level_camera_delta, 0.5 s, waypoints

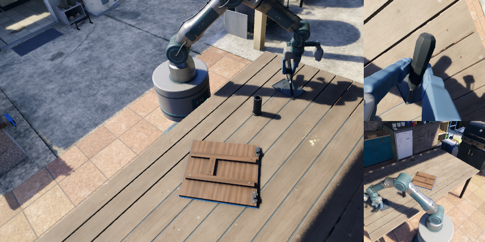R 456 953 1191, -2 100 8, 100 3 -8, 29. Base. Camera 1770, -11 72 69, 99 15 0

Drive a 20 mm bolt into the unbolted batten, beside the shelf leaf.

R501494497497516460471
